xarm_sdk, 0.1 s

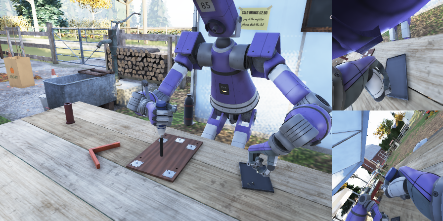R 588 64 224, -33 94 0, 94 33 -5, 0, tips 34 65 101, 20 38 68, 5 37 68, -10 33 62. L 497 315 37, 14 -4 -99, 57 82 5, 0, tips 17 -41 105, 19 -54 107, 6 -44 64, -10 -42 57. Base. Camera 1186 430 498, -77 -54 -35, -58 82 0
right.set_servo_cartesian([588.2, 64.3, 224.5, -86.0, -87.4, 15.5])
right.set_gripper_position(0)
right.move_thumb(34.2, 65.4, 101.3)
right.move_index(20.0, 37.7, 68.0)
right.move_middle(5.4, 36.7, 67.7)
right.move_ring(-9.8, 33.4, 62.1)
left.set_servo_cartesian([497.4, 315.3, 37.4, 177.0, 8.0, 145.1])
left.set_gripper_position(0)
left.move_thumb(17.5, -40.8, 105.4)
left.move_index(19.4, -53.7, 107.3)
left.move_middle(6.3, -44.5, 63.6)
left.move_ring(-10.1, -42.3, 56.7)
base.move(0.0, 0.0, 0.0)

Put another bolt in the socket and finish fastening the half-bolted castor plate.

right.set_servo_cartesian([555.7, 78.0, 252.1, -6.0, -80.7, -58.3])
right.move_thumb(32.7, 69.6, 98.5)
right.move_index(21.0, 44.7, 56.9)
right.move_middle(5.4, 43.7, 58.6)
right.move_ring(-9.8, 43.4, 53.1)
left.set_servo_cartesian([490.8, 278.9, 57.1, 175.6, 19.4, 134.7])
left.move_thumb(17.8, -43.9, 103.5)
left.move_index(19.1, -51.6, 106.2)
left.move_middle(6.3, -44.6, 63.6)
left.move_ring(-10.1, -42.1, 57.0)
